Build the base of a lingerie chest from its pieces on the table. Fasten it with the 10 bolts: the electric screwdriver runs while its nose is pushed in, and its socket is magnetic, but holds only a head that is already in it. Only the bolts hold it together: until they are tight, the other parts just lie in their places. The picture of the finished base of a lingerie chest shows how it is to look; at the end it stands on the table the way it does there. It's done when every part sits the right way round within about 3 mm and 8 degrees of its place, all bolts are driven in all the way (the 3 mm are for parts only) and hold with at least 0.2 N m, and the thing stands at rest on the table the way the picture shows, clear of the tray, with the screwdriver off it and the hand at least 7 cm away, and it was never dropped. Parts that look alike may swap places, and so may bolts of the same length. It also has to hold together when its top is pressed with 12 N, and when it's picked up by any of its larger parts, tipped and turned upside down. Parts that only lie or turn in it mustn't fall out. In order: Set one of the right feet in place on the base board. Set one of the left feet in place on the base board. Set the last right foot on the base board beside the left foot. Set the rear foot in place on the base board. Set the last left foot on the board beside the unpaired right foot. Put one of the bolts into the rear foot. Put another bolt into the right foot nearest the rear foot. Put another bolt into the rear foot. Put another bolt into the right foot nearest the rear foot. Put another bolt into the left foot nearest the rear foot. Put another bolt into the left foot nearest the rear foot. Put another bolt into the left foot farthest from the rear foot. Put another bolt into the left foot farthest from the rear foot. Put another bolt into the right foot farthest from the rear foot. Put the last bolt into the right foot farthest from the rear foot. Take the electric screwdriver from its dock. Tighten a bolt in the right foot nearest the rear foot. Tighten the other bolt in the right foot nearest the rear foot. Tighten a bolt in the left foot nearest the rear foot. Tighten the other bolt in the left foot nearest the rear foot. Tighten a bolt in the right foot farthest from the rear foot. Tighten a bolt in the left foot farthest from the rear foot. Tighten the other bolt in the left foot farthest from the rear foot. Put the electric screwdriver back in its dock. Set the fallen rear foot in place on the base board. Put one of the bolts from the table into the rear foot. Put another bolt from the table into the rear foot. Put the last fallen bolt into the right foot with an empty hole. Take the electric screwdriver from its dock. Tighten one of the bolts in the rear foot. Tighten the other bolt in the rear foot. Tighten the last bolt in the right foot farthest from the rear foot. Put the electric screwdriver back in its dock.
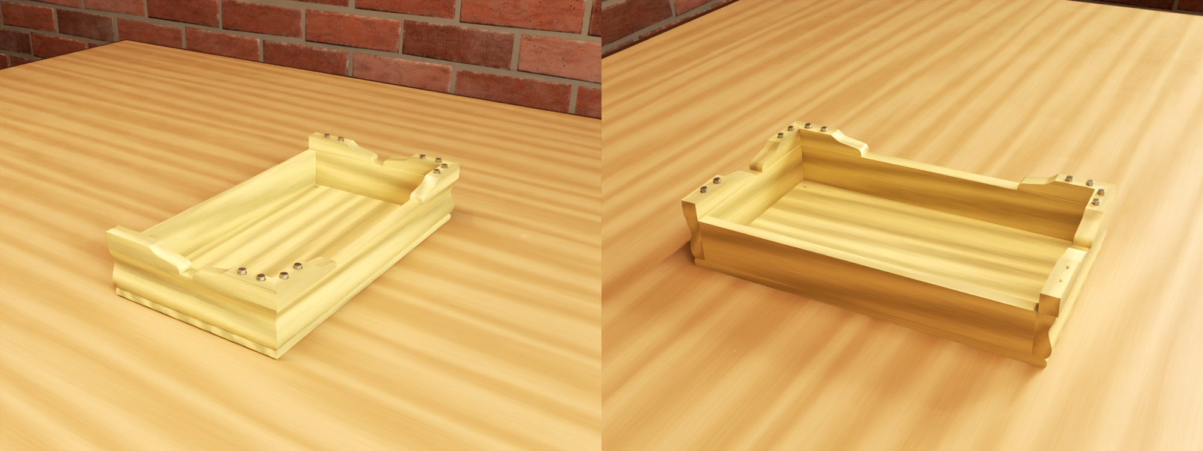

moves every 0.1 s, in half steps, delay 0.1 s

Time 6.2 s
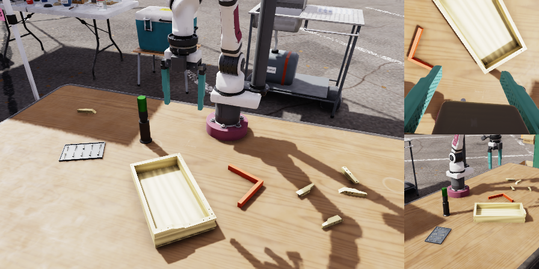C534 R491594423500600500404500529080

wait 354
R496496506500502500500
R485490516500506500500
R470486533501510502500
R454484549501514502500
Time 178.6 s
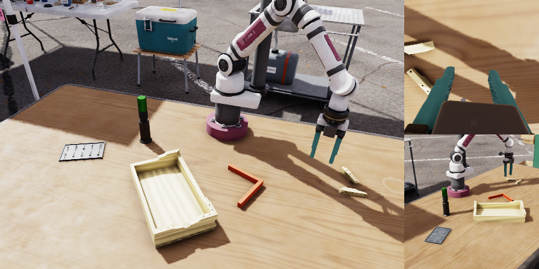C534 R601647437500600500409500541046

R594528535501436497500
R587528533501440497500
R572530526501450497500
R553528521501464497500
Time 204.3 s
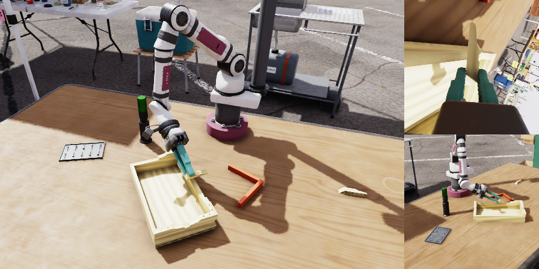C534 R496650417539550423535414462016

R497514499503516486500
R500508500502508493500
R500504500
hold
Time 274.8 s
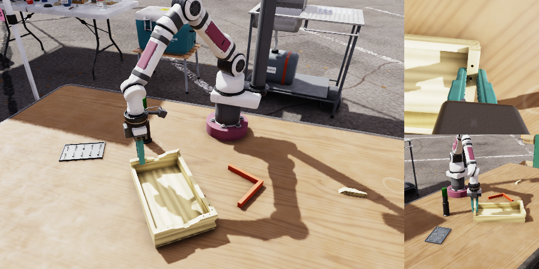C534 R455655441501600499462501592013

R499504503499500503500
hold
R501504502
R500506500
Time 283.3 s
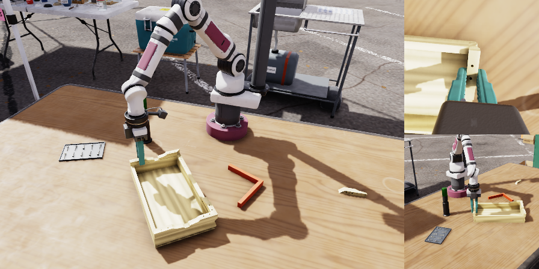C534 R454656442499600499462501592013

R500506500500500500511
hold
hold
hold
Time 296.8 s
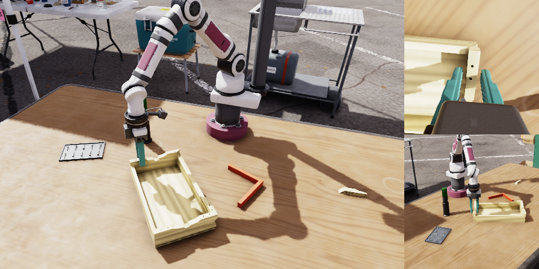C534 R454656442499600499462501592024

R509468496500494500500
R521464494500488500500
R541460489500480500524
R559460482500468500500
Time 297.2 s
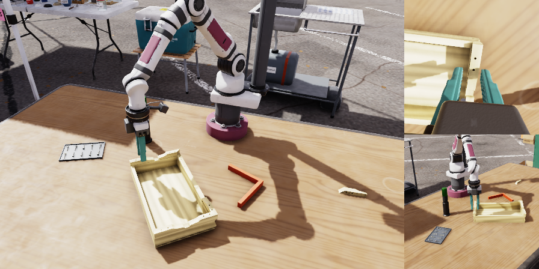C534 R456650441499600499458501591024

R576462476502462499500
R590470473501458497500
R598478470501456497500
R600484471501454497500
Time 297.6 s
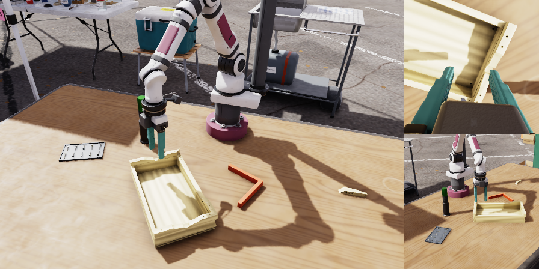C534 R471643436499600499437500578048

R601488473501454497500
R603490474501456497500
R604492476499456498500
R605492478499454496500
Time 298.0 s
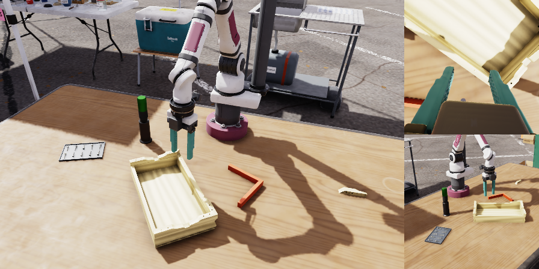C534 R492640431498600500416499554048

R605494478500454496500
R606496480501456497500
R606498481501456497500
R608500485500454496500
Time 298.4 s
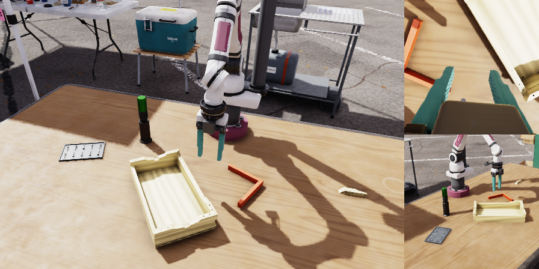C534 R513639426498600500403498525048

R606500486500454496500
R606502486499454496500
R606502486499456496500
R608504487501456497500
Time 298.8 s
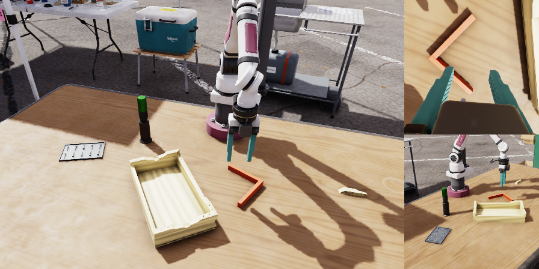C534 R534639423499600500400499493048

R608504492501454497500
R607506494500454496500
R607508494500454496500
R607508496499456498500
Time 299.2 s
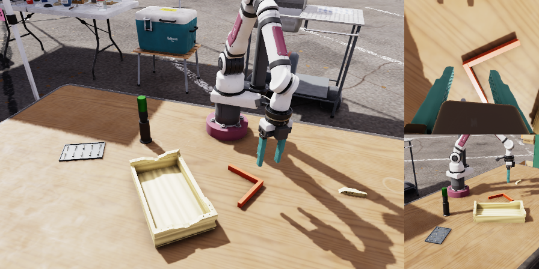C534 R556639421499600500407499462048

R608510498499456498500
R607512500500454496500
R606514503500454496500
R606516503500454496500
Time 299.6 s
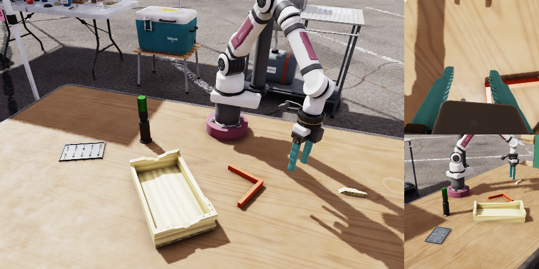C534 R578641421499600500424499435048

R607520505499456498500
R605524506499456498500
R602530509499456496500
R593538510500456496500
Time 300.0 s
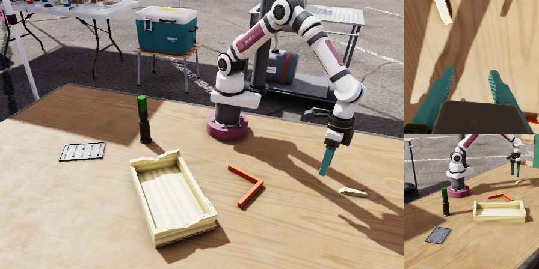C534 R599645422498600500448499415048

R580544508501462497500
R562546507499470498500
R542540504499478496500
R522530502
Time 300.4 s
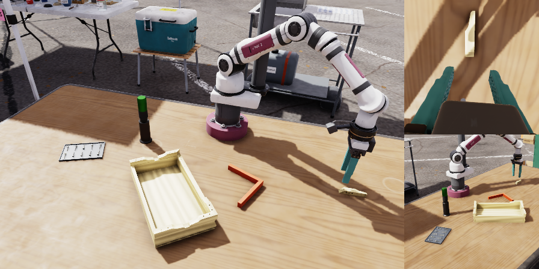C534 R615653423498600500472500404048

R508520499499494498500
R502510499499498498500
hold
hold
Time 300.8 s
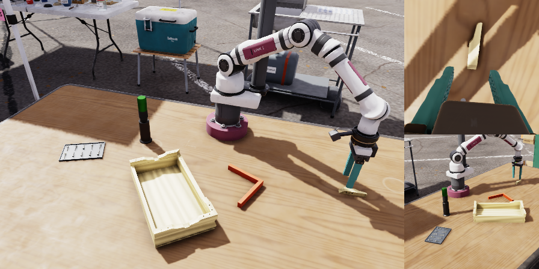C534 R618657424500600500478500402048

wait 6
R500500500500500500490
R500508500
R499518498
R500530500501500502500
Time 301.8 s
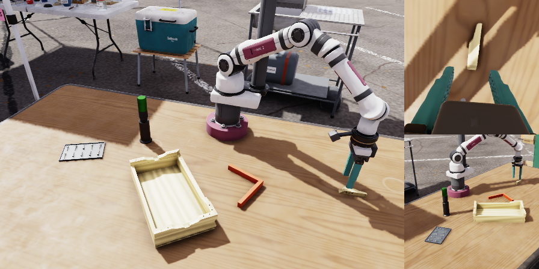C534 R618658424500600500478500402043

R500538500
R502538499
R500532500
R500522500
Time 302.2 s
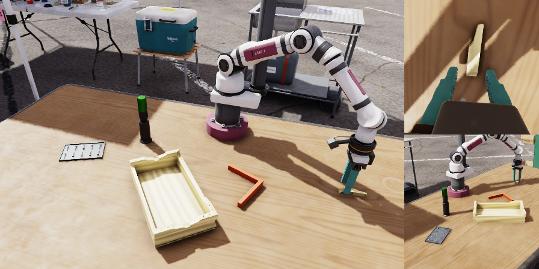C534 R618665423499600500478500402038

R499514498
hold
R500502500
R500500500500500500462
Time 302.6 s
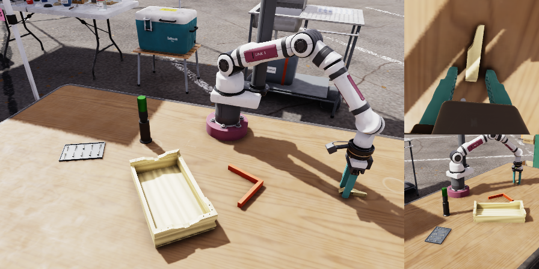C534 R618668423499600500478500402038

hold
R500500500
hold
hold
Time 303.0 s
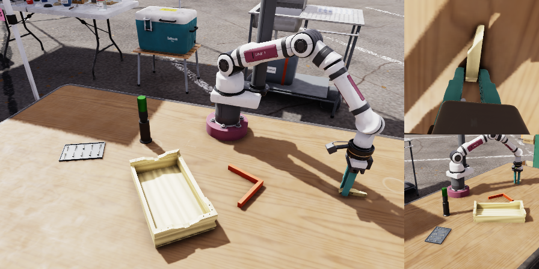C534 R618668423499600500478500402016

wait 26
R498492501501502497500
R496482500503504497500
R485468501510512492500
R473456502517520487500
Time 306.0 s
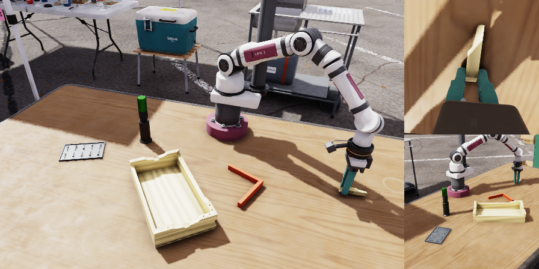C534 R618666423501600501477501403016

R454450502525532480500
R438450504531542475500
R424454503534548472500
R417460501534552470500
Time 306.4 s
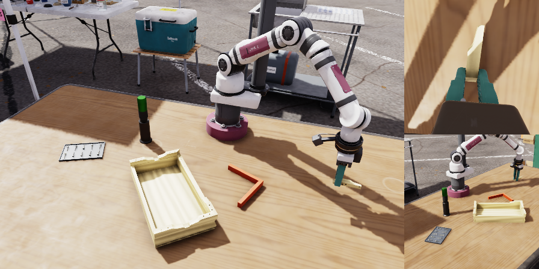C534 R609657424516598514458519411016

R411468497532554471500
R408474494529556470500
R407478492525558469500
R407480492523558470500
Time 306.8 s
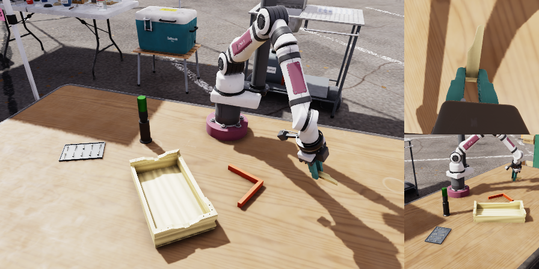C534 R591650423544587523437548439016

R407484490521558471500
R406488488517560470500
R403490485513562472500
R402492483512564474500
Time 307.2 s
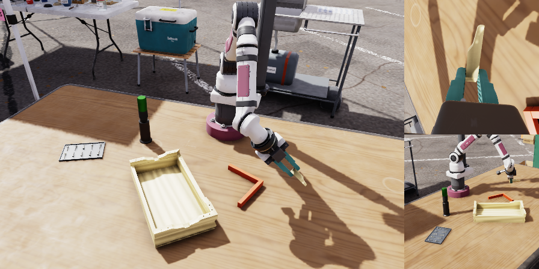C534 R572646421569572510432569475016

R399494482510564475500
R397498483506564476500
R395500482505566479500
R393502482504568482500
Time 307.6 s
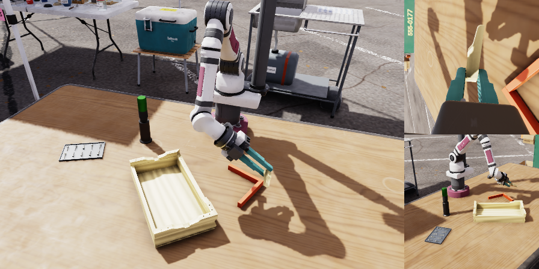C534 R551645418579558480443581509016

R390506481501568485500
R388510480498568488500
R389516482497568493500
R393520482497568497500
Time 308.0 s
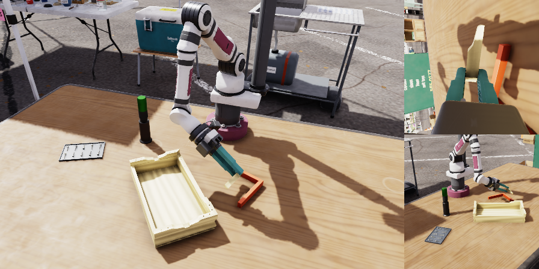C534 R529646415568549445463587532016

R410526487498558501500
R429530493499546503500
R454528496501530504500
R476520498501518504500
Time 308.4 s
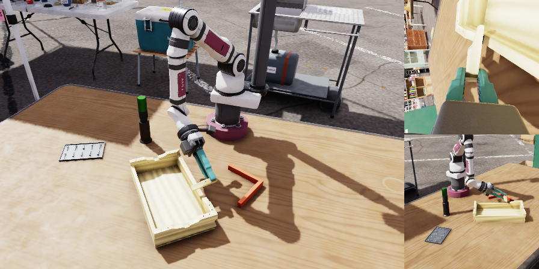C534 R510650412541546422479589541016

R491512499
hold
hold
R500500500
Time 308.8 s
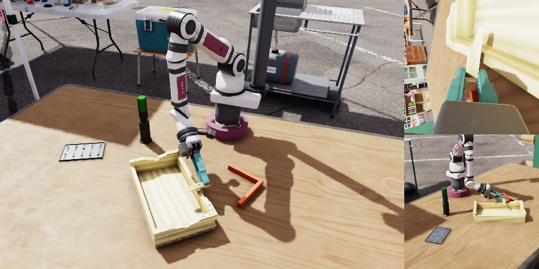C534 R507653412534547419481588544016

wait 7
R499502498
R499506498499502498500
R499508498
R499508498498502501526
R499506498
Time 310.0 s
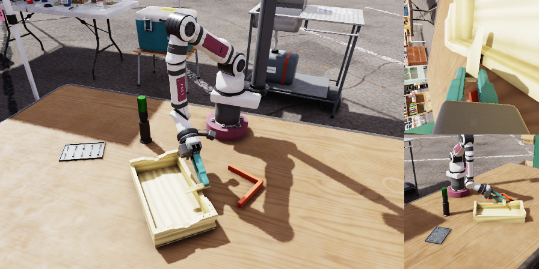C534 R507654412534547418482588543016

R500504500500500500500
R500502500
hold
hold
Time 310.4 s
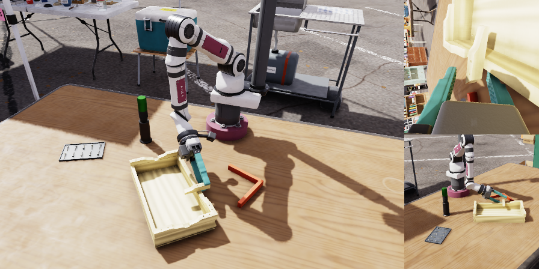C534 R507655412534547418482588543042

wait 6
R500496504
R496492512
R496486517504496492500
R494482519507492485500
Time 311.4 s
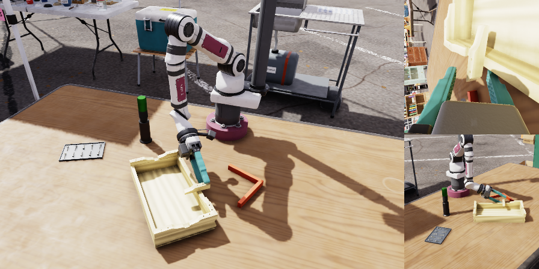C534 R507654413534547418482588543042

R497476516514484475500
R503474514525476469494
R505474509543468478500
R507478506555462492500
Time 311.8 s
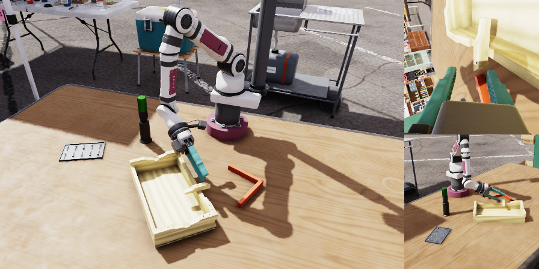C534 R507649416552549430492584553041

R501482502562466511500
R496486500562474528500
R489488493559484544500
R485490489554492552500
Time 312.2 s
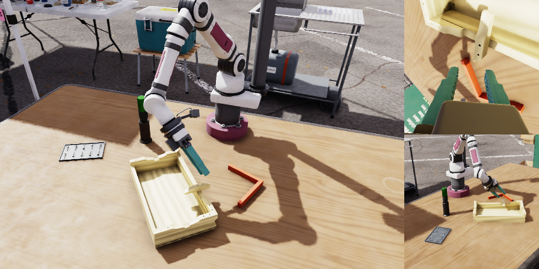C534 R506646416556577469470553579036

R484494485543502559500
R482498481534510562500
R483506483523512555500
R485512484514512544500
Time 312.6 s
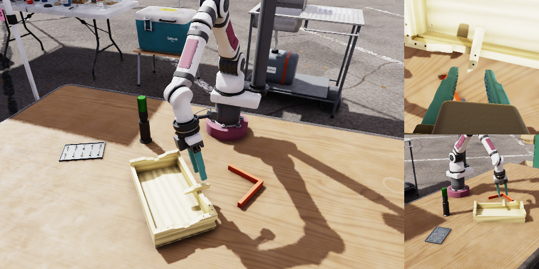C534 R503645413519598494459513590036

R490516491507510529500
R496514495502506516500
R499510498500502506500
hold
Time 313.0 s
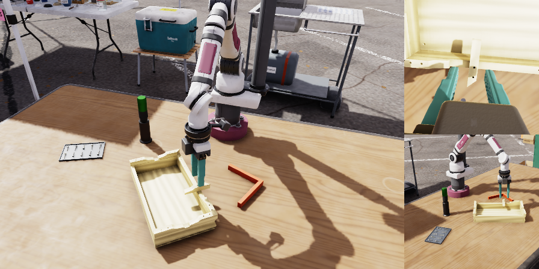C534 R501647411501600498462502593036

hold
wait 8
R501502502
R501508502
R501516504500502500500
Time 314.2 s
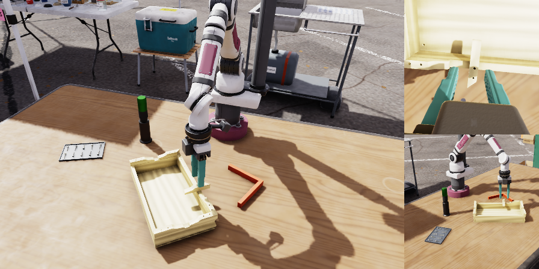C534 R501648411501600498462502593036

R501526504502504499500
R501530504
R501528502
R500524500
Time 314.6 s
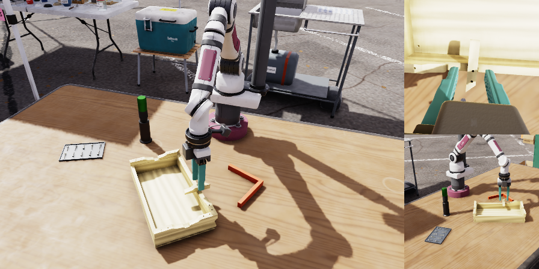C534 R501652411501600499464501593036

R500518500
R500512500
hold
hold
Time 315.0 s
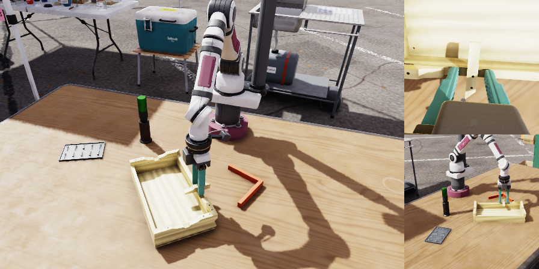C534 R501656412501600499464501593036

hold
R500500500500500500464
hold
hold
hold
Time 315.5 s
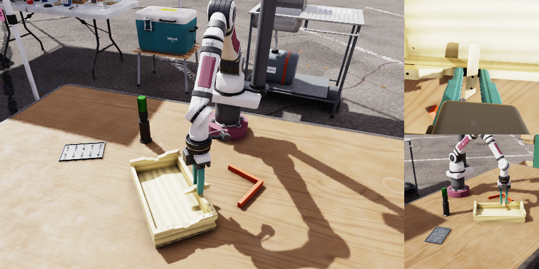C534 R501657412501600499464501593015

hold
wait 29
R499494503500498500500
R498484505500492500500
R494474513500480500500
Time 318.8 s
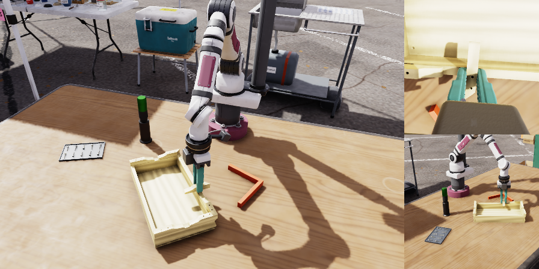C534 R501656412501600499463501593013

R493470520500466500500
R486468531500452500500
R481468541500440500500
R478470551502432499500
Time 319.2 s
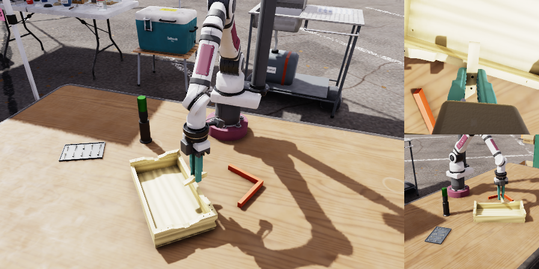C534 R499650417501600498439502579013

R478476555503430501500
R476486560503428501500
R476492560501428502500
R474498561501428502500
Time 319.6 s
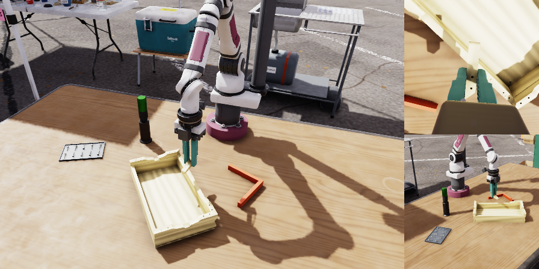C534 R495645428501600499409502540013

R474504561503428501500
R476510560503430501500
R478516555503434501500
R481520546501442502500
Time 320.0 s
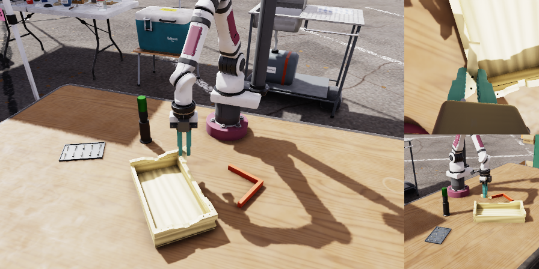C534 R490646440501600499400501491013

R485522535501454502500
R491520522501470502500
R496516512501484502500
R498510505
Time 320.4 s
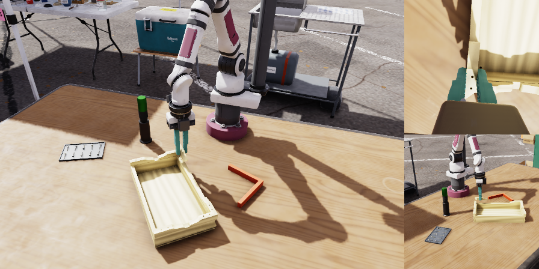C534 R488651447500600500407500463013

R498504501500498500500
hold
hold
hold
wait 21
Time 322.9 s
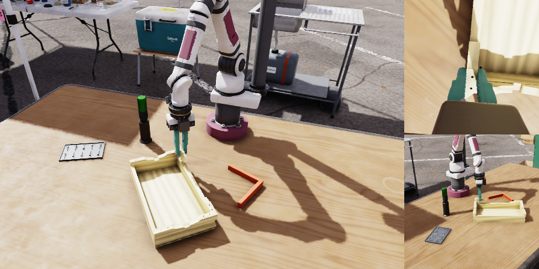C534 R488651447500600500408500462013

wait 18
R500502500
R500508500502500499500
R500514500
R500518500
R501518502
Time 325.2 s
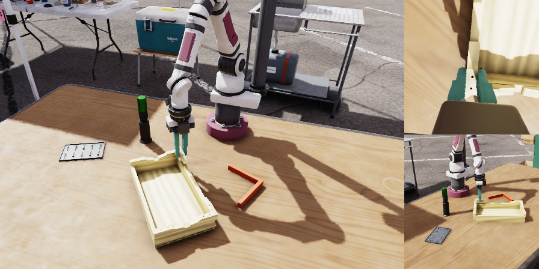C534 R488653447500600501408501462013

R501516502
R501512502
R498508501
R498506501
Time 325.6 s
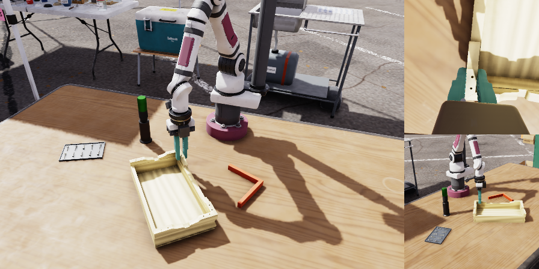C534 R488656447500600501408501462013

hold
R500506500
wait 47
R500506500500500500515
R500506500500500500511
hold
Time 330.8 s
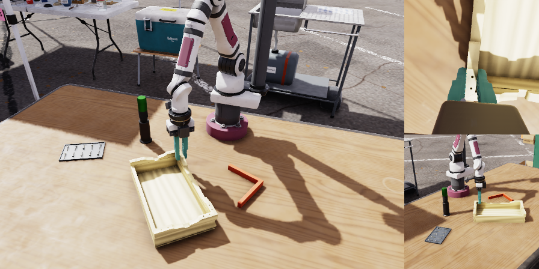C534 R488657447500600501408501462013

hold
R500500500
hold
hold
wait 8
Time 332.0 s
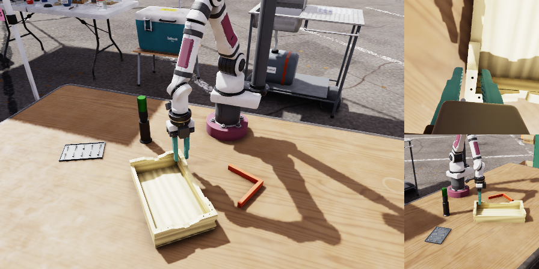C534 R488657447500600501408501462024

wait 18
R500498500
R500494500
R500488500
R500480500500502500500
R496474501501506502500
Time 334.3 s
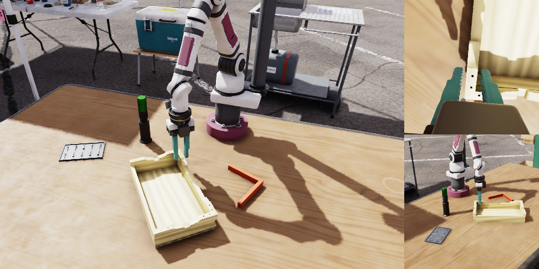C534 R488656447500600501407501462024

R488468502501516502500
R475466503501530502510
R462468508501548504500
R452472509504560505500
